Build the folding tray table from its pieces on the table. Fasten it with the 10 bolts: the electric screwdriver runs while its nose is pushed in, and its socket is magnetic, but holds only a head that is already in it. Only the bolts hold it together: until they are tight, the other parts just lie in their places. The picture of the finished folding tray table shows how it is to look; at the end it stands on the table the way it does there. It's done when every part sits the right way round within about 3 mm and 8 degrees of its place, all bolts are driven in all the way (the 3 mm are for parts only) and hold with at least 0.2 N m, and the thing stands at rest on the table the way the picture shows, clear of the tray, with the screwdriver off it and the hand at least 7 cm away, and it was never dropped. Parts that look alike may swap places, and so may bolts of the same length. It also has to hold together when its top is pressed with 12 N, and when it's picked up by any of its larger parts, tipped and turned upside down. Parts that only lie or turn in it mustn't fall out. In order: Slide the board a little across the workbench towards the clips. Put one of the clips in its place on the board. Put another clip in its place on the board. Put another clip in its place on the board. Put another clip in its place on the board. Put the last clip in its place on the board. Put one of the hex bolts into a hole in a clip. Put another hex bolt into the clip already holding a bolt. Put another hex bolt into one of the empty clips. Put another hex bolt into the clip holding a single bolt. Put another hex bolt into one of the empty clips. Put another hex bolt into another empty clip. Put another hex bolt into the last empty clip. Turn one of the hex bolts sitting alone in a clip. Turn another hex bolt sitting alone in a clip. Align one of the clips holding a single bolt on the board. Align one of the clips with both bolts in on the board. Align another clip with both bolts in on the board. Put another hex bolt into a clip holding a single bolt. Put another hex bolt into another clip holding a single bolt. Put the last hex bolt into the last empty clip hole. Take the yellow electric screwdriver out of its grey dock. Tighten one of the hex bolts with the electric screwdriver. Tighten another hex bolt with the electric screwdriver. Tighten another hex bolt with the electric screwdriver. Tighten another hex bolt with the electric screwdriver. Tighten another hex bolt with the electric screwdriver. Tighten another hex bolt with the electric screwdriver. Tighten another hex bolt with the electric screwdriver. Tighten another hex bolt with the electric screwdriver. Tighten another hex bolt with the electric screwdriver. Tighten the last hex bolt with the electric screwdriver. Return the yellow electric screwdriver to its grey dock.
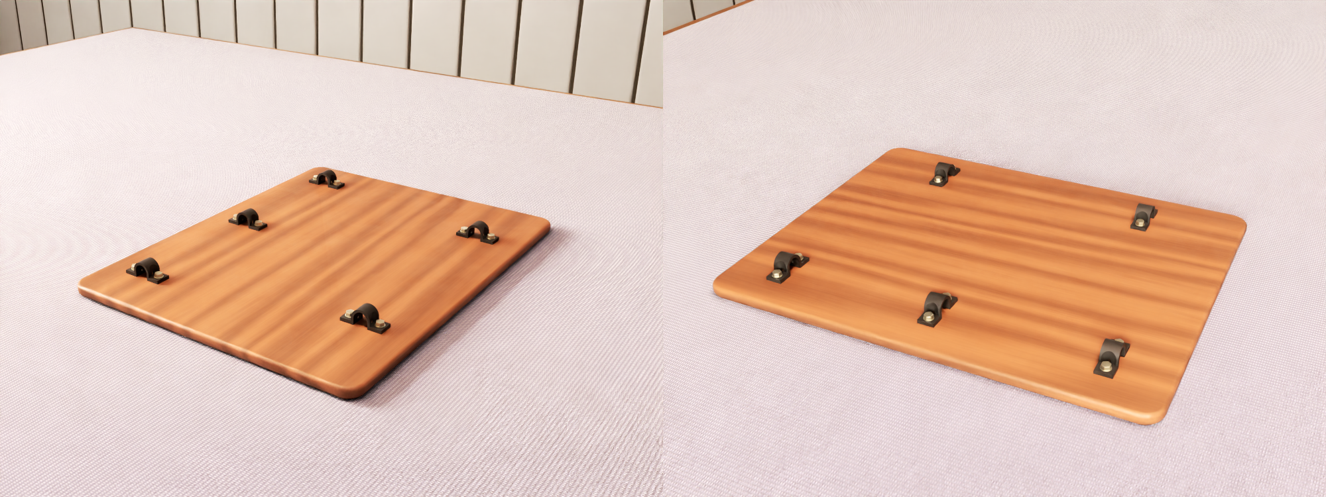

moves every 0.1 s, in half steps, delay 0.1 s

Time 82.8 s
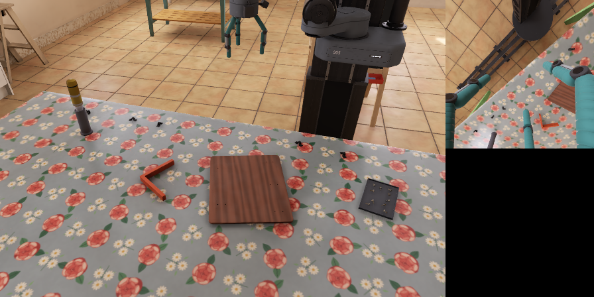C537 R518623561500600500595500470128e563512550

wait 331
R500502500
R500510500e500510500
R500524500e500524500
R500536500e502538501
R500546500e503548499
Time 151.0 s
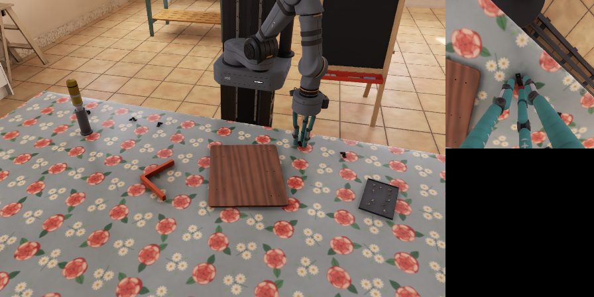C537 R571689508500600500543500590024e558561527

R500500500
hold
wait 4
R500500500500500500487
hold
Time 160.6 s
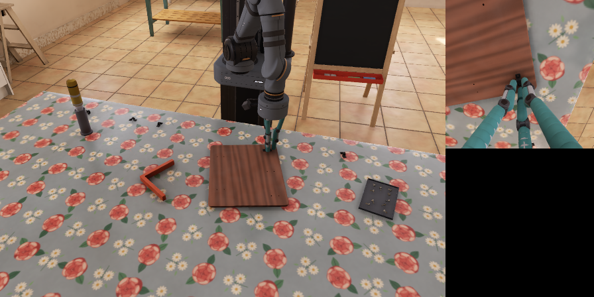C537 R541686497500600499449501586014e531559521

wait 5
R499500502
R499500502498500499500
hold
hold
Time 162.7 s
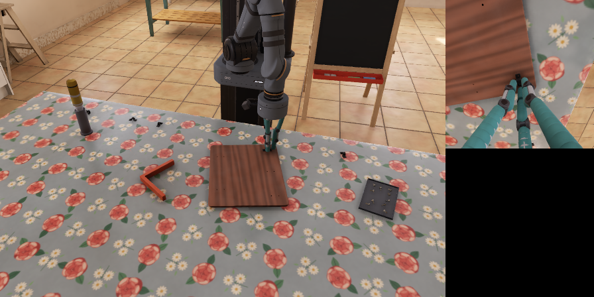C537 R541687497500600498449502586014e531559521

hold
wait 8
R500500500500500500514
R500500500500500500510
hold
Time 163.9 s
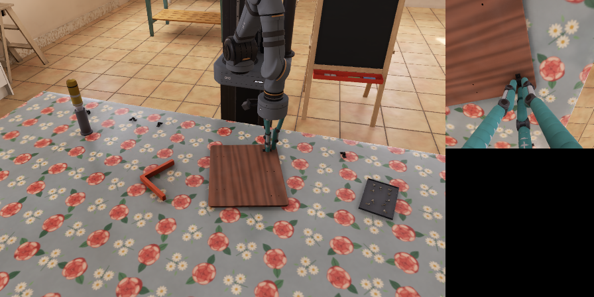C537 R541687498500600498449502586022e531559521

hold
hold
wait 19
R500500500500500500486
hold
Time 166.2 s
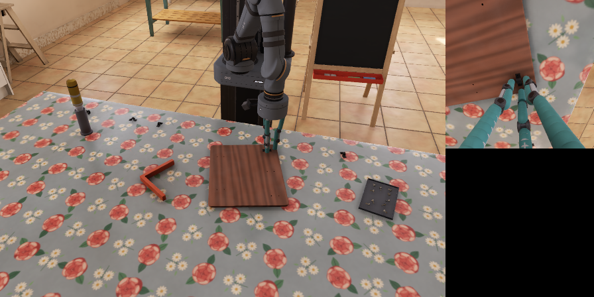C537 R541687498500600498449502586024e531559521

hold
hold
hold
hold
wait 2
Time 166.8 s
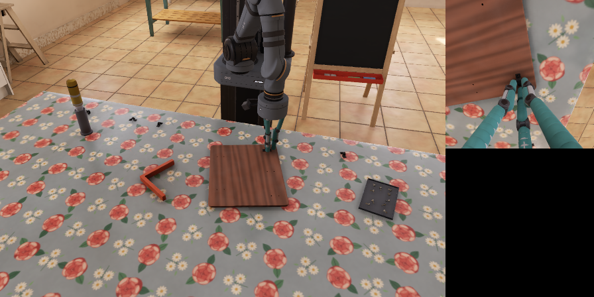C537 R541687498500600498449502586014e531559521

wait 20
R501500498502502501500
R503498497503502503500
hold
hold
hold
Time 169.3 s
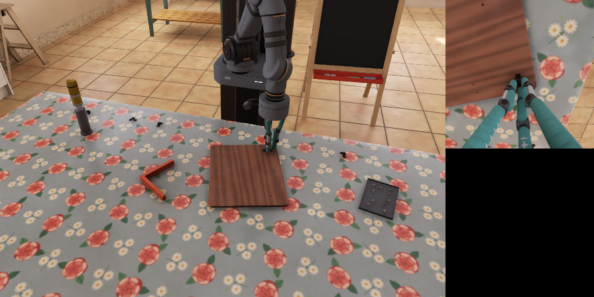C537 R541686497499600500450500587014e532559521

hold
hold
hold
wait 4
R500502500e494504505
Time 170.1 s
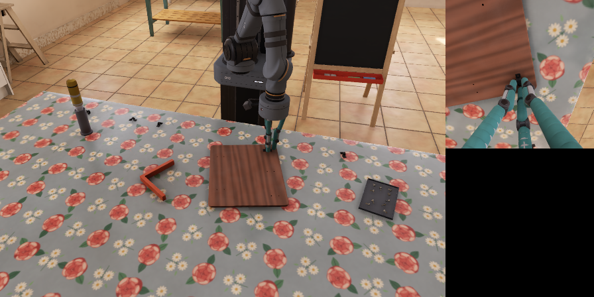C537 R541686497499600500450500587014e532559521

R500504500
hold
hold
hold
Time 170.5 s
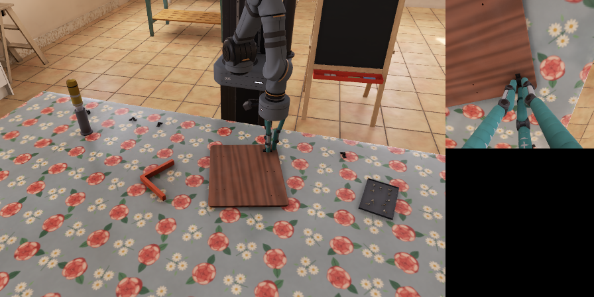C537 R541687497499600500450500587014e531560521

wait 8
R500502500500500500515
R500502500500500500510
hold
R500500500
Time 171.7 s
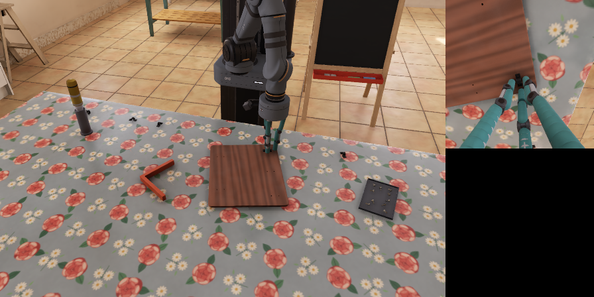C537 R541687497499600500450500587024e531560521

hold
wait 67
R500498500
R500488500
R503478499500502500500
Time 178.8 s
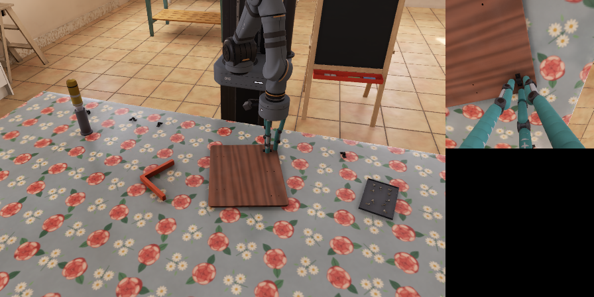C537 R541685497499600500450500587024e531560522

R520470498500514500500
R545468495500528500500
R571476493500542500500
R589488490500552500500
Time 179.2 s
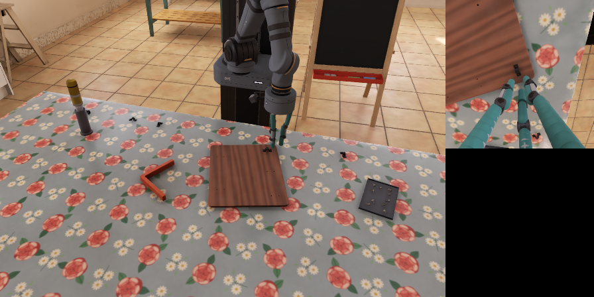C537 R550680496499600499467500595024e535557526

R594500488500558500500
R594504488500558500500
R592504489501558498500
R593502490499560497500
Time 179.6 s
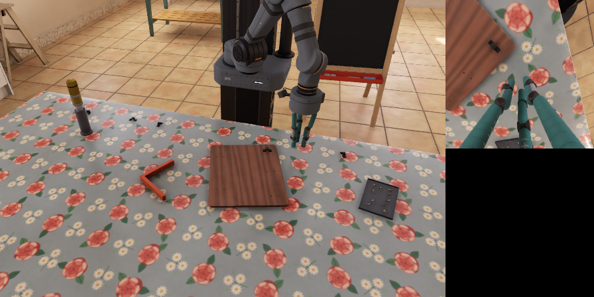C537 R573680494499600500516500599024e549561525

R596502488498560499500
R598504487498558499500
R596506488499558497500
R591504491499556497500
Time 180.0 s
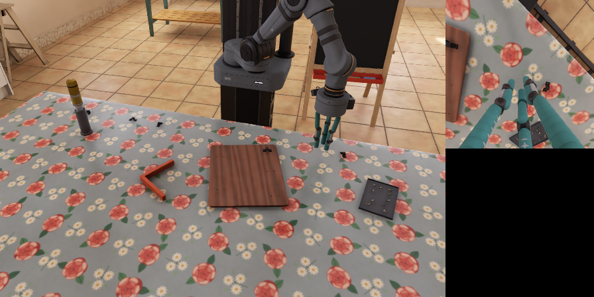C537 R591681491499600500552501585024e564566524

R578502493499550497500
R564502497498540499500
R545502497498528499500
R528502496499518497500
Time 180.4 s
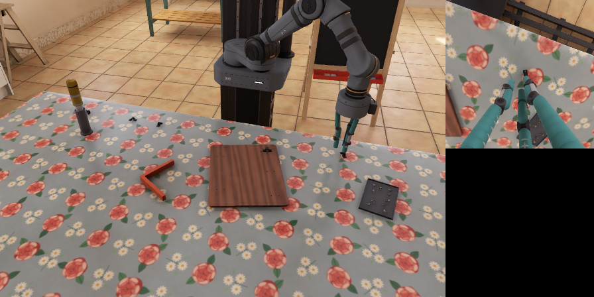C537 R606681491499600500577501564024e573571524

R514500496501510498500
hold
hold
hold
R500500500
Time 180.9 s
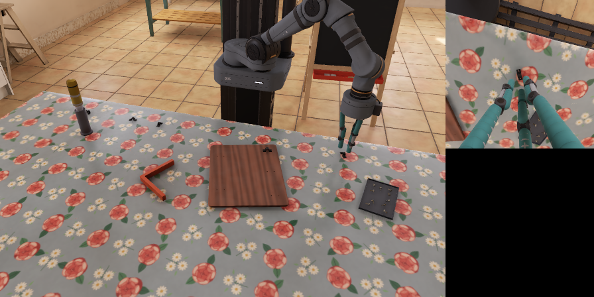C537 R607681490500600500579500562024e574572524

hold
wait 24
R500510500
R501532503
R503548505502502501500
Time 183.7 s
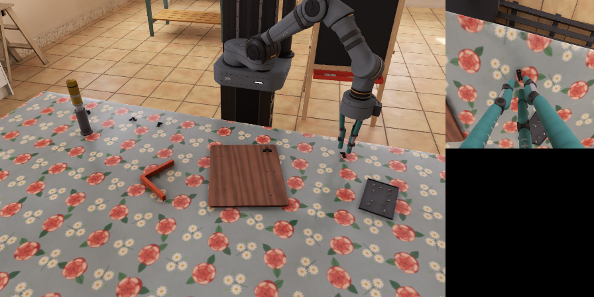C537 R607686491499600500579500562024e575574523

R503538503
R502514501
hold
hold
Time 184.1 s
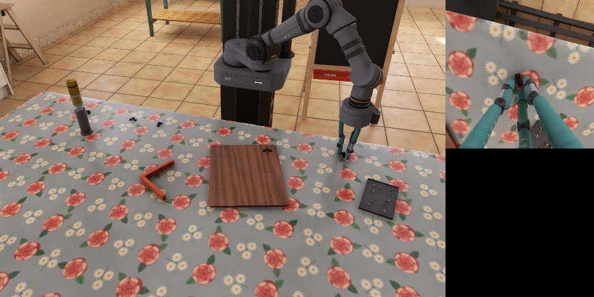C537 R608689491499600501579500561024e577576522

hold
hold
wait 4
R500500500500500500487
hold
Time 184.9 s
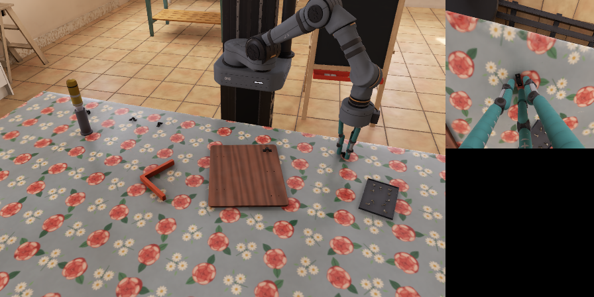C537 R608689491499600501579500561024e577576522

hold
hold
hold
hold
R500500500500500500496
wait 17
R500490500
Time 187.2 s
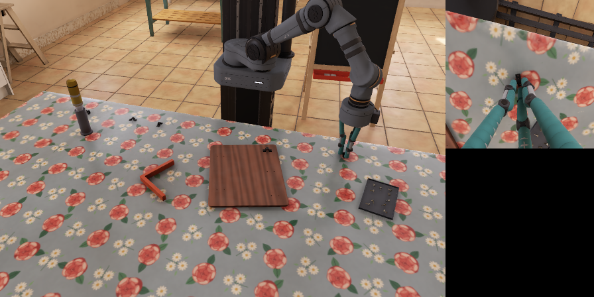C537 R608689491499600501579500561014e577576522

R497476501
R484462497500490500500
R465456491500478500500
R441464481500464500500
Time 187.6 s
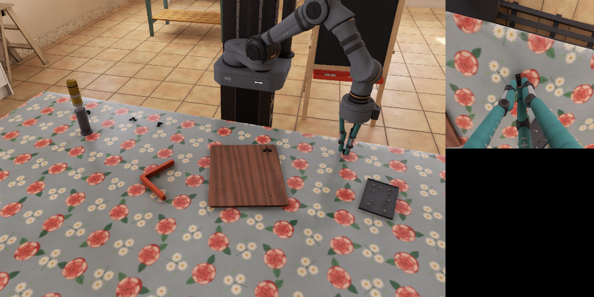C537 R605683490500600500576500565014e572571523

R424478476502452501500
R412488472502446501500
R407494471500442500500
R407498469500442500500
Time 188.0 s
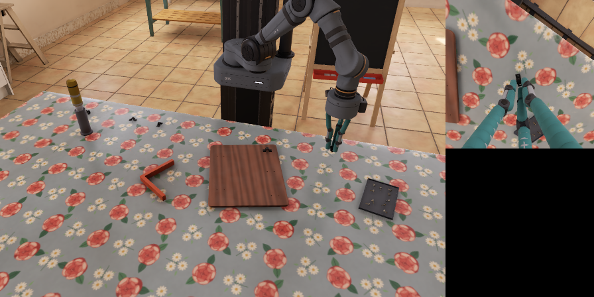C537 R589678485500600500548500588014e559567521

R410498465500442500500
R410496465500440500500
R407494469499440502500
R407492469499442502500
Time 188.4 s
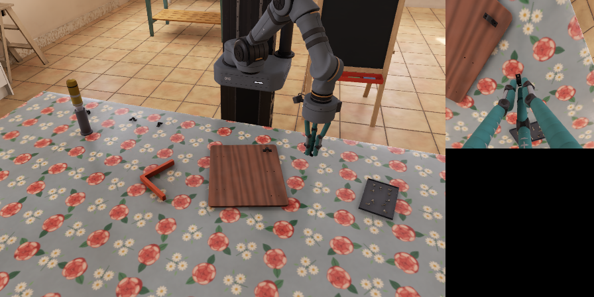C537 R569678478500600500505500600014e545566516

R412492466500442500500
R417498470500444500500
R424506476499448502500
R443516482499462502500
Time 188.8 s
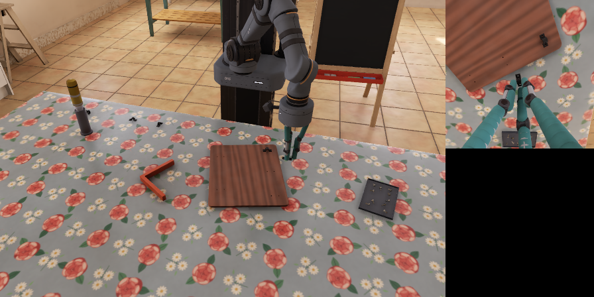C537 R550677471500600500464500593014e533566513

R462526486499476502500
R482530490498488499500
R495526496
R499514502
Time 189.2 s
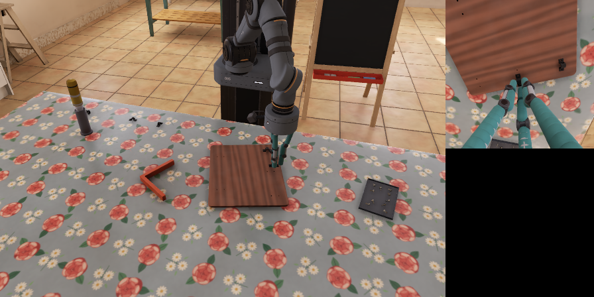C537 R543683468500600500449500586014e530569510

hold
hold
hold
hold
hold
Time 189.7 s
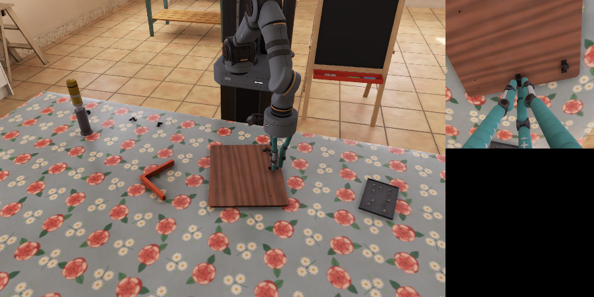C537 R543683469500600500449500586014e530569510

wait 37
R498504499
R492512500
R487518500497500501500
R492514500
hold
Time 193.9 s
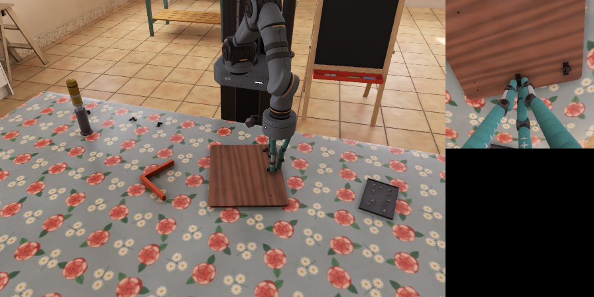C537 R541686469499600499449501586014e529570509

R500500500
hold
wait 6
R500502500
R500504500
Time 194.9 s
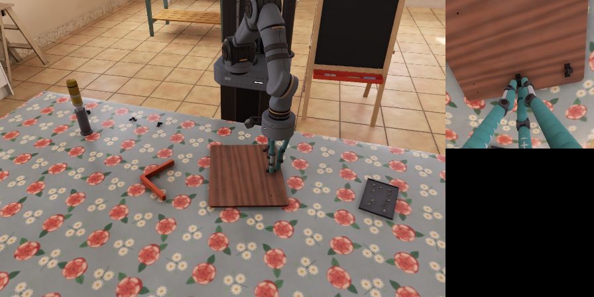C537 R541686469499600499449501586014e529570508

hold
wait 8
R500502500
R500504500e497506503
hold
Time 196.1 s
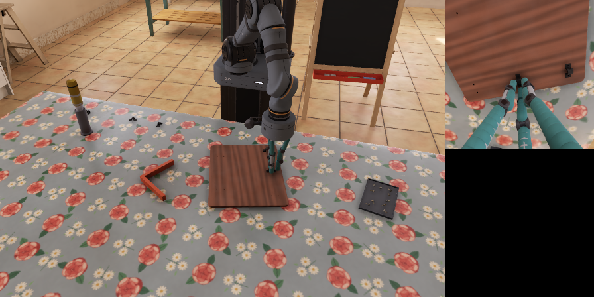C537 R541687468499600498449501586014e529570509

hold
hold
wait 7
R500504500500500500514
R500504500500500500510
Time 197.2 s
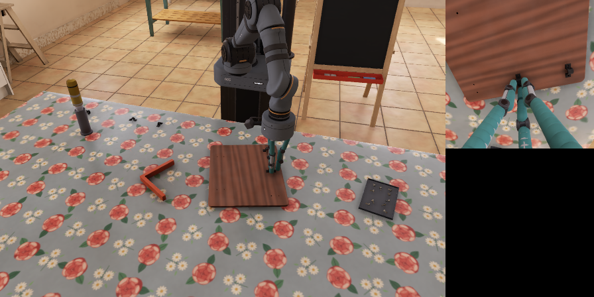C537 R541687468499600498449501586014e529571509

hold
R500500500
hold
hold
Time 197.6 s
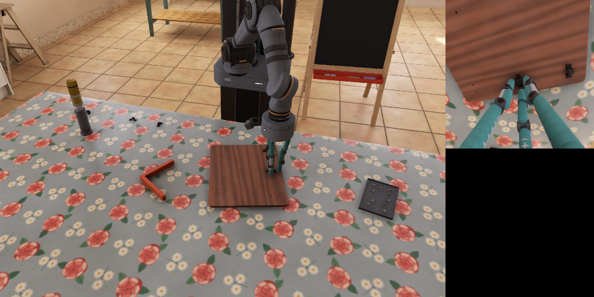C537 R541687469499600498449501586024e529571509

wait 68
R498494499
R498482499
R487470508500506500500
R468464521500516500500
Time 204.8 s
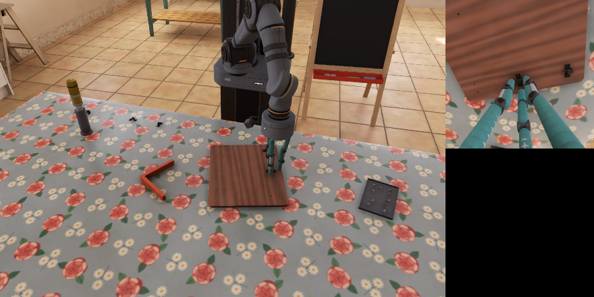C537 R540683469499600498451501587025e528568511

R447472536501528498500
R429486545503536499500
R419496550502540501500
R418502554502542501500
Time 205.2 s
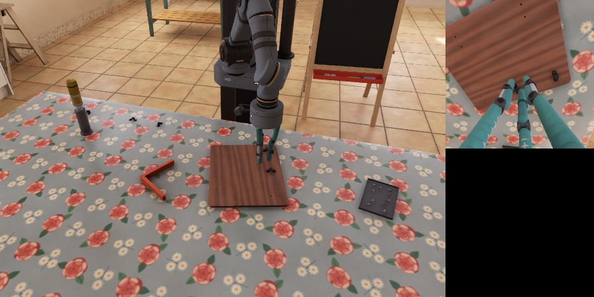C537 R528680477500600498470501595025e518562518

R417502558500542500500
R417500558500542500500
R418498560503542499500
R423500559503542499500
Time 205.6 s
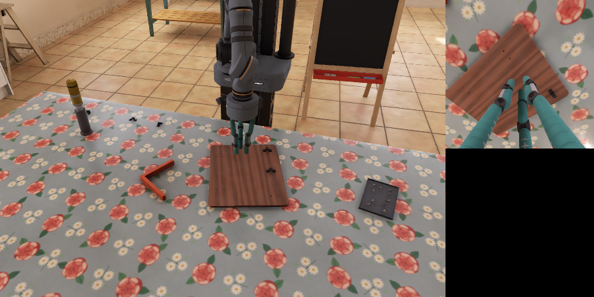C537 R508680490500600498505502600025e507558526

R421504557502542501500
R421504553502542501500
R421502553502542501500
R423500558502542501500
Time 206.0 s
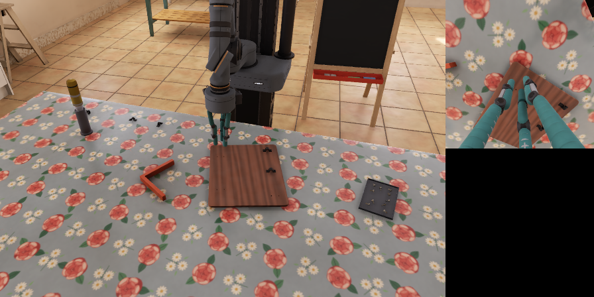C537 R493680501500600499533501594025e496555532

R424498560502542501500
R425498558502542501500
R424500556502542501500
R420500554502542501500e446498539
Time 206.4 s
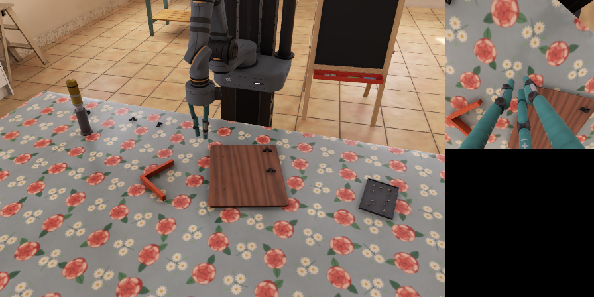C537 R476680513500600499561500579025e485554541

R417500556502542501500
R416502560502542501500
R419504558501542503500
R419506558501542503500
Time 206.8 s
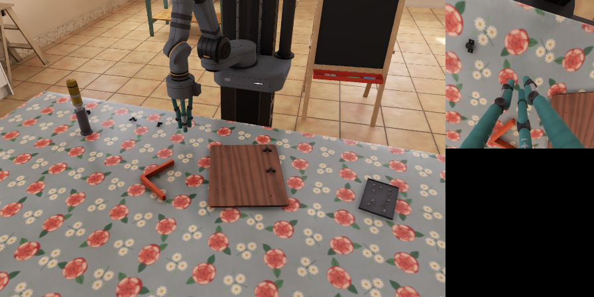C537 R458680526501600500583500556025e473554549

R417504558500542500500
R421504557500540500500
R430504549501536503500
R443504541501530503500
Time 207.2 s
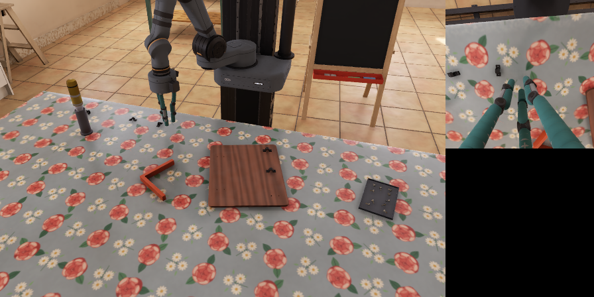C537 R439681539500600499597500525025e462556556

R455502530502522501500
R466500523502516501500
R481500513501510503500
R492500504
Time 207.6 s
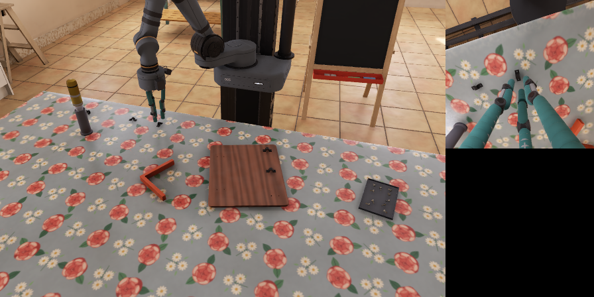C537 R432682544500600500599500512025e457557559

R500500500500502500500
R500500500
hold
hold
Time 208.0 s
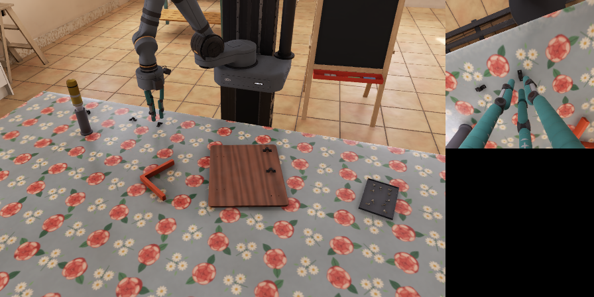C537 R432682544500600500599500511025e457557559

hold
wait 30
R500506500
R501518498
R503530497499498502500
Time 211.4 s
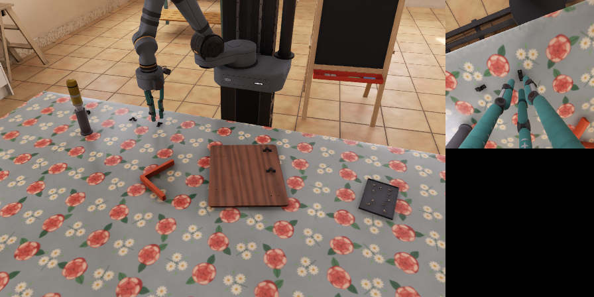C537 R432683544500600500599500511025e456558558

R505534497
R506526500e490514478
R504512501
R503504499
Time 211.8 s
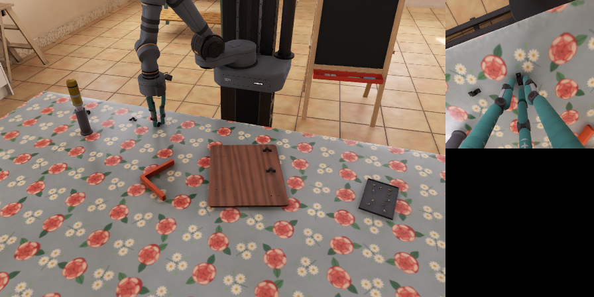C537 R433689544500600500599500512024e453560555

hold
hold
hold
hold
